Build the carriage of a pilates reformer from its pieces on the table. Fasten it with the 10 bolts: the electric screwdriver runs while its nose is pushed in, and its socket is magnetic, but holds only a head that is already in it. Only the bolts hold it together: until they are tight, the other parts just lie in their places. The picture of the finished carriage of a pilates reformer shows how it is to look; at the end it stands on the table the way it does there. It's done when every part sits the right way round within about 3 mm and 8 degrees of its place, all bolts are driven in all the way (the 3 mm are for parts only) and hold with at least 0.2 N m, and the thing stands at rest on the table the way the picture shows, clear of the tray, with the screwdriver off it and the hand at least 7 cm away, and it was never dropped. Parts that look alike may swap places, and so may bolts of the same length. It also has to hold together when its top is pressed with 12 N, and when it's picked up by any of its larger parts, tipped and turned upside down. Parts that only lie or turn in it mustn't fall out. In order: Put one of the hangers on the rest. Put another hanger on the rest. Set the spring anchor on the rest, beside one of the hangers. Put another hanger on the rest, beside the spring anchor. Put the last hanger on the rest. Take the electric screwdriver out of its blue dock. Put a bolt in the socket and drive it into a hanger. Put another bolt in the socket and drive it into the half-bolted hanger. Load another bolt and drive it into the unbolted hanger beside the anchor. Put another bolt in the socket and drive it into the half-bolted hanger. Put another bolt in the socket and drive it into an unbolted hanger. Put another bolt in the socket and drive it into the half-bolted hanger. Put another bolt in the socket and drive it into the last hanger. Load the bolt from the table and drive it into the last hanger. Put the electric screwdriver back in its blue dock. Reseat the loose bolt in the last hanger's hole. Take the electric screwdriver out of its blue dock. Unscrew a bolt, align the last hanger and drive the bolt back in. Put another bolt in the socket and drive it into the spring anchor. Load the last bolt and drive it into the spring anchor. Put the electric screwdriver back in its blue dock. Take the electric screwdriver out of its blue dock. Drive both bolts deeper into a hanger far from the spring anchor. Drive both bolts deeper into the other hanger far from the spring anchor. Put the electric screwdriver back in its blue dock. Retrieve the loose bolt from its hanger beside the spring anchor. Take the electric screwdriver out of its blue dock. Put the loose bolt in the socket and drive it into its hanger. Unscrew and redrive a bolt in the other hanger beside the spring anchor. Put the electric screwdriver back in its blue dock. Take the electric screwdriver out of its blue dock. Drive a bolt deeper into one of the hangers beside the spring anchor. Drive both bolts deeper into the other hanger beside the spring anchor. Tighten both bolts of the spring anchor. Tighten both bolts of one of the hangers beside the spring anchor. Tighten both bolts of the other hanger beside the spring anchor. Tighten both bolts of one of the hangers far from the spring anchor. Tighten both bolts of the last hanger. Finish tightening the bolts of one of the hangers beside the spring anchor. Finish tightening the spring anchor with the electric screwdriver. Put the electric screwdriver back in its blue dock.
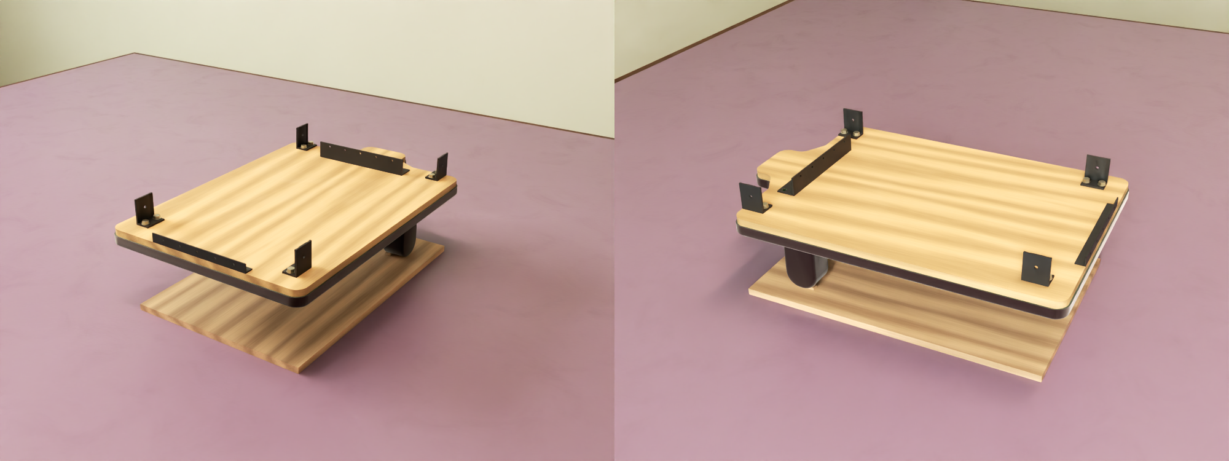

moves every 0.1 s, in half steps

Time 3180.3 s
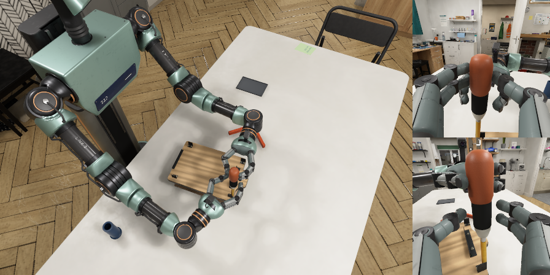C556 R513719350566501575575498434044t500469645i512530647m488530646e410711353 L515707353465497407406501535028t500522645i512477646m488477646e471710454

R497496502
hold
hold
hold
hold
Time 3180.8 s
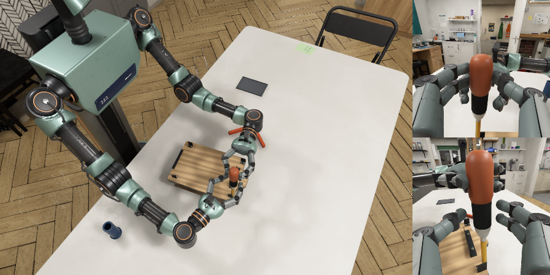C556 R513719350566501575575498434044t500469645i512530647m488530646e410711353 L515707353464497407407501536028t500522645i512477646m488477646e471710454

hold
hold
hold
hold
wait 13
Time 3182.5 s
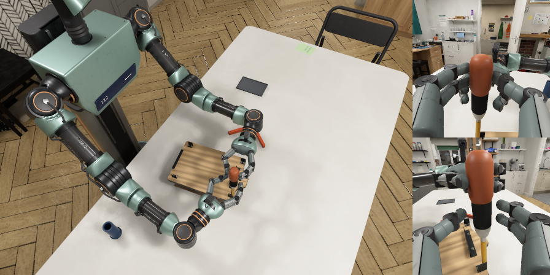C556 R513719350566501575575498434044t500469645i512530647m488530646e410711353 L515707353464497407407501536028t500522645i512477646m488477646e471710454

hold
hold
hold
hold
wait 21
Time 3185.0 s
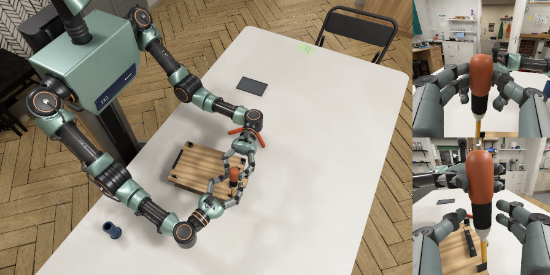C556 R513719350566501575575498434044t500469645i512530647m488530646e410711353 L515707353464497407407501536028t500522645i512477646m488477646e471710454

hold
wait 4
L497496502
R494498505 L494498505
R487498510 L486498508
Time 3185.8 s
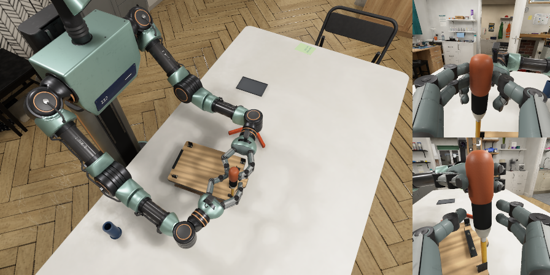C556 R512719350566501575575498434044t500469645i512530647m488530646e409711353 L514707353464497407407501536028t500522645i512477646m488477646e470710454

R483500510498502501500 L482500509
R482500509 L480500510
R485500506 L486500508
L492500503
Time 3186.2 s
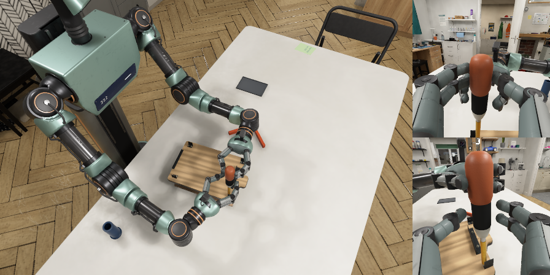C556 R509719352567502575575498434044t500469645i512530647m488530646e406715354 L511708354465497407407501535028t500522645i512477646m488477646e467713456

R497500502
R498502501 L498500501
R497504502 L498502504
R498504504t500502500i500497500m500498500 L498502504
